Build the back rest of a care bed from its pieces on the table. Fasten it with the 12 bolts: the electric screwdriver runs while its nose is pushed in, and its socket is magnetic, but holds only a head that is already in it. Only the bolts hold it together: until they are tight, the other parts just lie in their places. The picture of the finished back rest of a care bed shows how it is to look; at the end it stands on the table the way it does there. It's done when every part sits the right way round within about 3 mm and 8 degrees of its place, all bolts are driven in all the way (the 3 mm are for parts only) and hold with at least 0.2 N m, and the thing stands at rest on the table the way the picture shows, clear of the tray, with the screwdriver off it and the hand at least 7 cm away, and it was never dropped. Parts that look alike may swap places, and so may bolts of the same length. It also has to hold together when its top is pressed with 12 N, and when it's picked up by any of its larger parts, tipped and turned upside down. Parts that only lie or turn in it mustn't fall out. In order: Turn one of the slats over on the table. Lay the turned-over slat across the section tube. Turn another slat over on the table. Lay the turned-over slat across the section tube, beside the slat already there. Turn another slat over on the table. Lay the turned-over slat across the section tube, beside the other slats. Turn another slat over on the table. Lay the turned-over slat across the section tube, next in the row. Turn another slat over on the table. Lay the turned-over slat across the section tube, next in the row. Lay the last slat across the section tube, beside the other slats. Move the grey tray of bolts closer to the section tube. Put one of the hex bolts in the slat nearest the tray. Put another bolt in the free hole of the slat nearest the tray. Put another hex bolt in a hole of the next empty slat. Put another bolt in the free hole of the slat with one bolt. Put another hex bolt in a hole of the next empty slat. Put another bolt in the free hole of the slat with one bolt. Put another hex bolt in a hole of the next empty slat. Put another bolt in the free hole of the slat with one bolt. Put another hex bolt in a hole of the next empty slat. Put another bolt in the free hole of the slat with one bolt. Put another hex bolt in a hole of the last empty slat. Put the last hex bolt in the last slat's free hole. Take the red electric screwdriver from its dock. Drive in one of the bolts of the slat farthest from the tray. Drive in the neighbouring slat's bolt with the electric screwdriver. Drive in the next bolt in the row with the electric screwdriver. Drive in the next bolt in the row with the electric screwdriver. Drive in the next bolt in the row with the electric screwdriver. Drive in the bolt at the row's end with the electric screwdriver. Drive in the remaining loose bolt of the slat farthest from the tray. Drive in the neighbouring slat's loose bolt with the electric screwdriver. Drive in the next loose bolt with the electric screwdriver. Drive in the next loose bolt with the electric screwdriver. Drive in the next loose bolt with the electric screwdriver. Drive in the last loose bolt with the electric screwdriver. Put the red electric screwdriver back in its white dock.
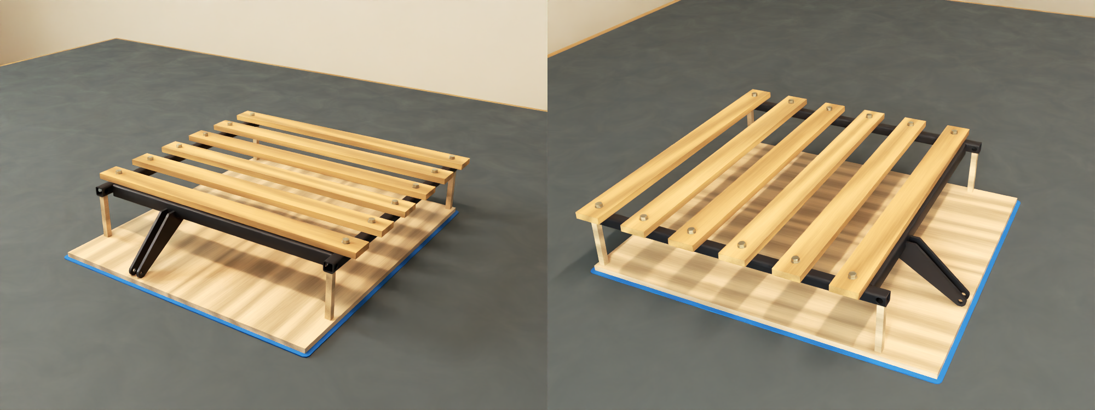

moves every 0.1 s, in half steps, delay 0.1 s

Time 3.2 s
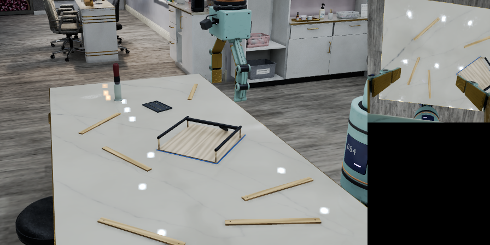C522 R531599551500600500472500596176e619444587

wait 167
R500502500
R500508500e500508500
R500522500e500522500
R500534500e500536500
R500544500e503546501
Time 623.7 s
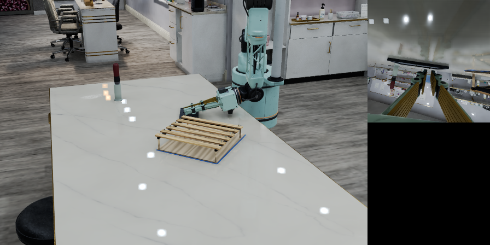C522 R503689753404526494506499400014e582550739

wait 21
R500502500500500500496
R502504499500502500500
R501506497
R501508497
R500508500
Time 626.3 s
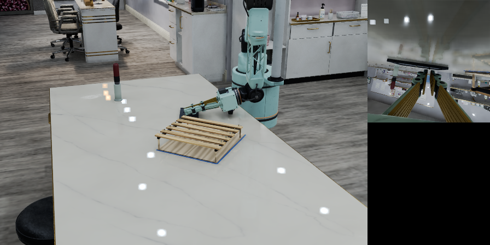C522 R503690753404526494506499400010e582551738

R502506499
R500506500
R500506500
R498504501
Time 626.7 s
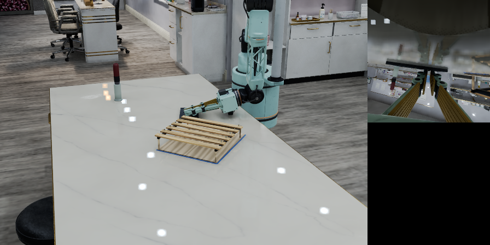C522 R503691753404526495506499400010e582553737

hold
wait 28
R500502500500500500490
hold
hold
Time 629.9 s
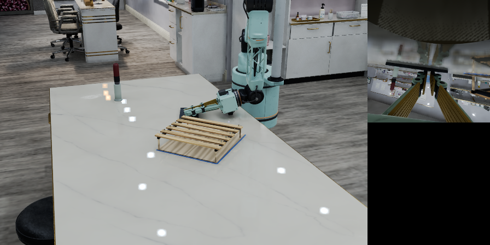C522 R503692753404526494506499400010e582553737

hold
hold
hold
R497496499
R496490500501500497500
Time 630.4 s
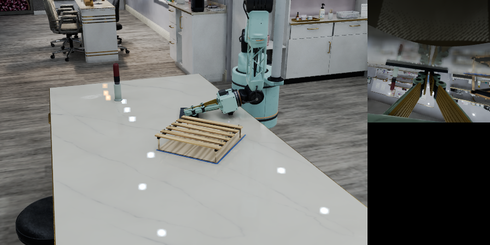C522 R503692753403525494506499400005e582553737

R487476501501500493500
R469460497500500488500
R452450492499502482500
R445452487499500478500
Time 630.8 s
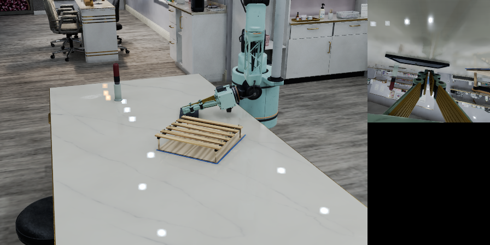C522 R500686753405529495505500400005e578544743

R443452483500500475500
R439452476499498473500
R438450470498498471500
R435450460499498469500
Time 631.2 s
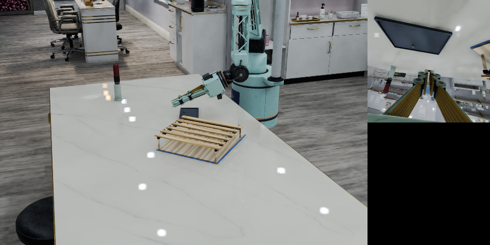C522 R487676749411545497503499400005e565520764

R437450452499498469500
R440452444497498470500
R443452438495498471500
R452456437496498472500
